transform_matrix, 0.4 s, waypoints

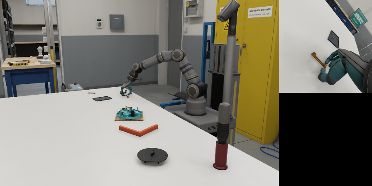R 436 -321 -1, -8 0 -100, 100 -5 -8, 8, tips 15 25 90, 15 54 92, 5 36 62. Base. Camera 1070 1349 448, -39 -89 -23, -91 41 -1
matrix: 0.051 0.996 -0.078 0.436 0.999 -0.051 0.000 -0.321 -0.004 -0.078 -0.997 -0.001; gripper: 0.008; thumb: 0.015 0.025 0.090; index: 0.015 0.054 0.092; middle: 0.005 0.036 0.062
base: 0.000 0.000 0.000

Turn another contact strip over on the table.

matrix: 0.050 0.995 -0.081 0.431 0.999 -0.050 0.000 -0.321 -0.004 -0.081 -0.997 -0.001; index: 0.014 0.054 0.092; middle: 0.005 0.037 0.062
